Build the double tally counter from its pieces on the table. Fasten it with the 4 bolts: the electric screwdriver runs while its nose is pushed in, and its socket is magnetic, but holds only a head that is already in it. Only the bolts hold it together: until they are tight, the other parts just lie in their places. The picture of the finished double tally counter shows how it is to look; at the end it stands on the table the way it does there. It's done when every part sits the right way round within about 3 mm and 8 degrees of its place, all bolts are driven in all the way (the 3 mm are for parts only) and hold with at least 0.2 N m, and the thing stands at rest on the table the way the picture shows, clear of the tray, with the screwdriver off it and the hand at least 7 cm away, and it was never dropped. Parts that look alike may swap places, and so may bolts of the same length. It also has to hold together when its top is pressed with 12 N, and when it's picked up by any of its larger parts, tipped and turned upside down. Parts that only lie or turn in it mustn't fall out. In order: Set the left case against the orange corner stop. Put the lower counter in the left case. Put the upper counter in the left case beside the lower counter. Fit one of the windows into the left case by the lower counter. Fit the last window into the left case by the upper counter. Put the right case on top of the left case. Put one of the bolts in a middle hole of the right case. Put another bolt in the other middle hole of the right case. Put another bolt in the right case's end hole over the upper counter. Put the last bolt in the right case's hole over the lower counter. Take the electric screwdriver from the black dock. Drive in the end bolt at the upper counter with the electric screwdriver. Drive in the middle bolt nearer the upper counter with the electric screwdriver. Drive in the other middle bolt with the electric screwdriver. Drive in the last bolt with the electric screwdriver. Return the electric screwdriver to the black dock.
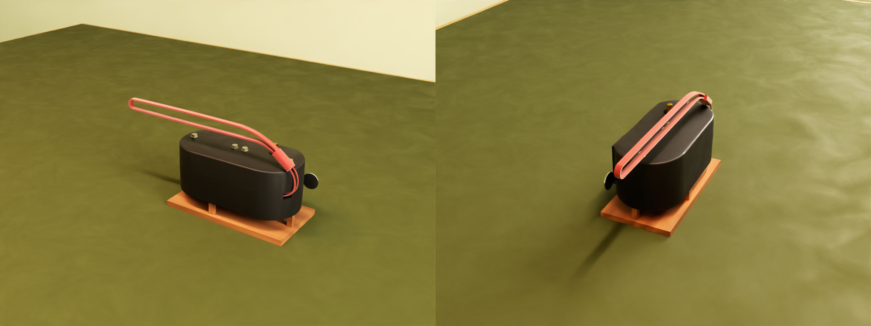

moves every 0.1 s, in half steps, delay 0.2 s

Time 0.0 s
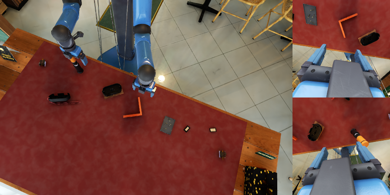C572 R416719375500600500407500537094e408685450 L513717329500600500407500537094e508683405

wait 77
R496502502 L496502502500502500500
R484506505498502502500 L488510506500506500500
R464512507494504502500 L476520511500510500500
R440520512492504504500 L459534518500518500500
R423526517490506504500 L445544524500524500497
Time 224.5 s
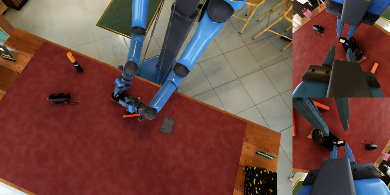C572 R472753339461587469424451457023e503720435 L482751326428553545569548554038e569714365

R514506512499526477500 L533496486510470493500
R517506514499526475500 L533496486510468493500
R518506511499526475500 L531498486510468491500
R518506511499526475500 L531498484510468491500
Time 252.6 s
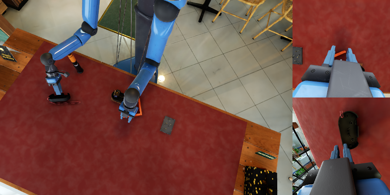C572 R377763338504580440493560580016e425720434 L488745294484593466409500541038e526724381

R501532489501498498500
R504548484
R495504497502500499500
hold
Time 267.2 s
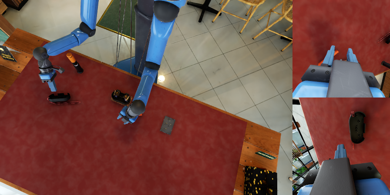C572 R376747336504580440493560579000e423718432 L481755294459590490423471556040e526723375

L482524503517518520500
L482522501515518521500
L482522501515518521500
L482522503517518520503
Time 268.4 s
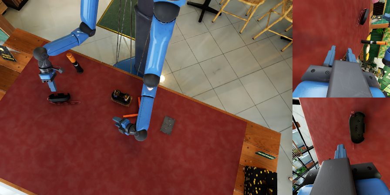C572 R376747336504580440493560579000e423718432 L470770296430556543474423558033e524710345

hold
L501500502500500500500
hold
hold
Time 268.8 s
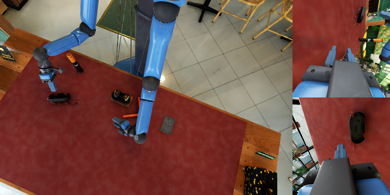C572 R376747336504580440493560579000e423718432 L469771296429552548479420557033e523706340

hold
B500499499
B503493494
B507482483
B512468472
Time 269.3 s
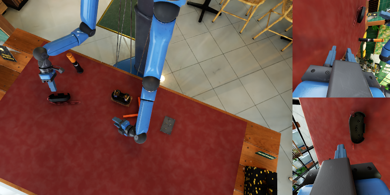C572 R376747336504580440493560579000e423718432 L469771296429552548480420557033e522706340

B515457462
B518449456
B519446452
B518448454
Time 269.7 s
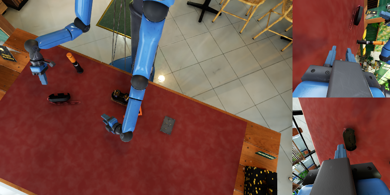C572 R356747350499580440499560580000e409718442 L445771303433551553485420558033e501706342

B516454458
B513463466
B509475477
B504488489
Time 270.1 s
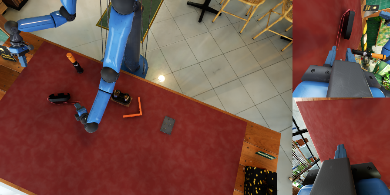C572 R320748380491580440510561579000e387718463 L401771320442552562492420560033e464706350

hold
hold
hold
hold
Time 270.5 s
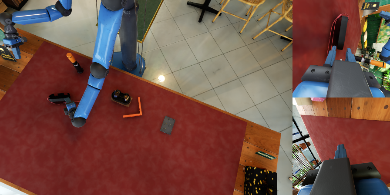C572 R310747390489580440514561578000e381718470 L389771327444552565495420560033e453706354

hold
hold
hold
hold
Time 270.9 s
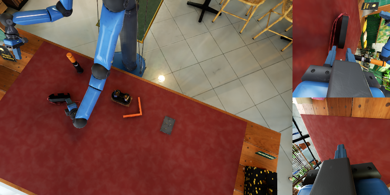C572 R311747389488580441514560579000e381718469 L390771326444552565495420560033e453706354

hold
hold
hold
hold
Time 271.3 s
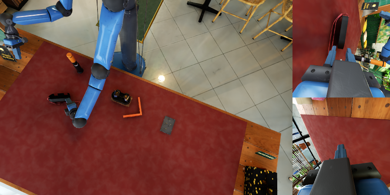C572 R311747389488580441513560579000e381718469 L390771326444552565495420560033e453706354

hold
hold
hold
hold
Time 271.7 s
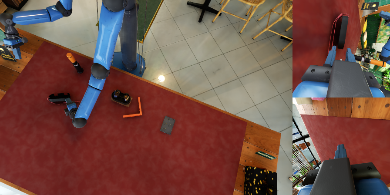C572 R311747389488580441514560578000e381718469 L390771326444552565495420560033e453706354

hold
hold
hold
hold
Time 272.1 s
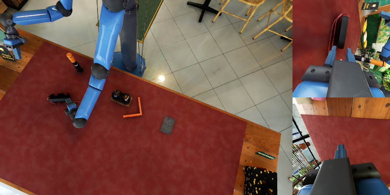C572 R311747389488580441514560579000e381718469 L390771326444552565495420560033e453706354

hold
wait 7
L499500503
L497504507
L493510511
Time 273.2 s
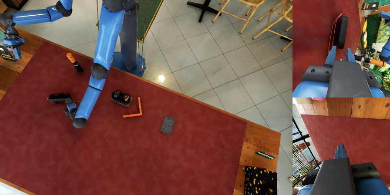C572 R311747389488580441514560579000e381718469 L390771326444552565495420560033e453706354

L488516519500498500500
L484518527
L479518527
L482518523
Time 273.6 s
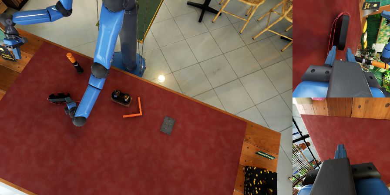C572 R311747389488580441514560579000e381718469 L388774330444552564495420560033e453707356

L486516518
L490512514
L493508507
L496504505
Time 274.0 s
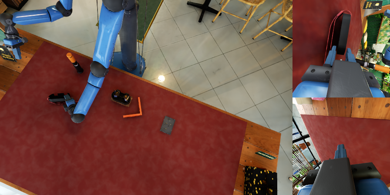C572 R311747389488580441514560579000e381718469 L384777334444552564495420560033e451707358

hold
hold
L500500500500500500466
hold
hold
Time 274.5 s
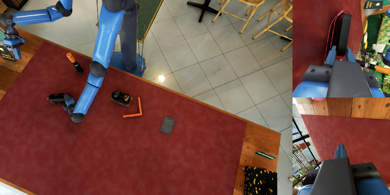C572 R311747389488580441514560579000e381718469 L383778335444552564495420560033e450707358

hold
hold
hold
hold
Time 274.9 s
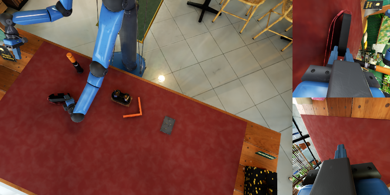C572 R311747389488580441514560579000e381718469 L383778335444552564495420560023e450707358

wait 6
L500496500
L500492500
L500478500
L502464499
L500452500
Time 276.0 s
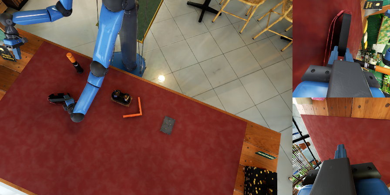C572 R311747389488580441514560579000e381718469 L383777335444552564494420560023e451708359

L499446503
L500456504
L499472503
L500486500
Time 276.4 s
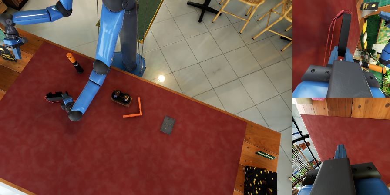C572 R311747389488580441514560579000e381718469 L383768335444553564494421560023e454712364

hold
hold
hold
hold
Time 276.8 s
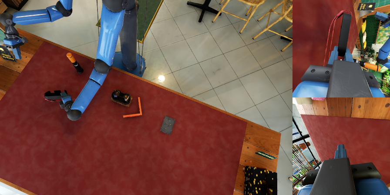C572 R311747389488580441514560579000e381718469 L383764335444552564495420560023e454713365

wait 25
L499498503502498499500
L496494505506498499500
L491488508512496497500
L484480512520492494500
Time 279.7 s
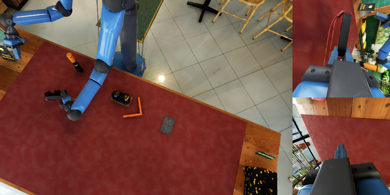C572 R311747389488580441514560579000e381718469 L383764336443552564493420559023e454713366

L481474519528490492500
L479470523531490490500
R502498503497500499514 L477470524532490492500
R510498508494498499506 L478470525532490492500
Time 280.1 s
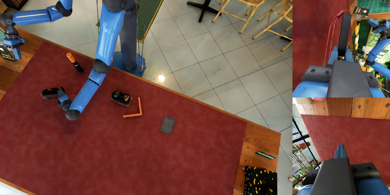C572 R311747389488580441514560579000e381718469 L379759339442543569486411544023e453712365

R520496516489494497510 L478470525531488490500
R534494528481492496500 L479470523531488490500
R547490534472490494519 L479470523532490492500
R552484531467490492500 L478470521531490493500
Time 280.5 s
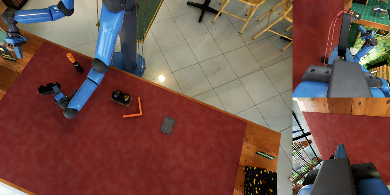C572 R314747392491576435512565575001e383720472 L374753344439531573476405520023e452712366

R553478524466490491526 L478470521531488490500
R553478517466492491500 L477470519531488490500
R551476513466494491509 L477470519532490492500
R548474512465496489500 L478470521532488492500
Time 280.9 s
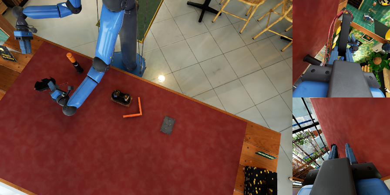C572 R325743398501558419512581558028e393724481 L369746349435518574468406494023e451713368

R544472510465500486510 L478472521532488492500
R538470507467502485500 L476472522532490492500
R534468505467502485509 L475470520531490490500
R527468502467506485500 L477472519531488490500
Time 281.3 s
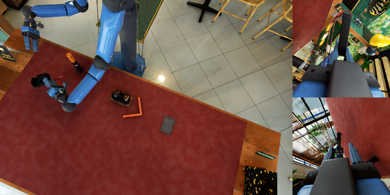C572 R336737400506535406519592535048e404725487 L364740354430505571462413468023e452716373

R523472500469508484510 L479472520532488492500
R518474496472510482500 L479470520532488492500
R512476493473512479510 L476470522532488492500
R506478491473514479500 L475472520532490492500
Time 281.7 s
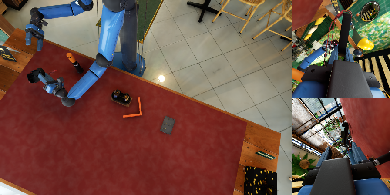C572 R342730400504511401531594511067e412725491 L359734358424494565460427445023e454718378

R501484487477514479505 L477472519530490491500
R498490482479516478500 L478472518531488490500
R497496476481516477500 L477472517531488490500
R494500468482518476500 L477470517532488492500
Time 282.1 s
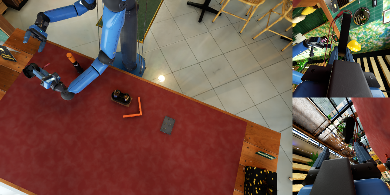C572 R342726398493492401546588490082e416725493 L353728362418486556460445427023e456721385

R490504461484518475500 L477472517532488492500
R488512451487518472500 L477474517530490491500
R489514448492516476505 L482478516526492493500
R494514457494512483500 L487484510518494496500
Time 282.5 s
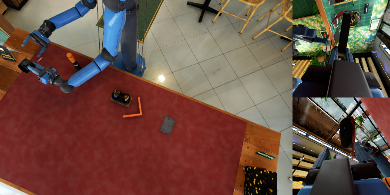C572 R341726390477482404560575472082e417725495 L348722366412480544463468412023e460723391

R496510472496508490500 L493492504511496498500
R499504487500504496500 L497496502504498500500
R501500497502500499505
R501498502500500500497
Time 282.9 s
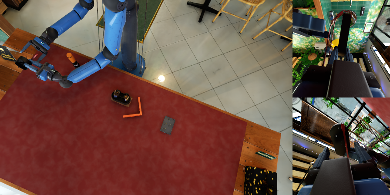C572 R339729382467482407565567464086e413725493 L345719368410478538466481408023e462723394

R501498502500500500500
hold
R500500500
hold
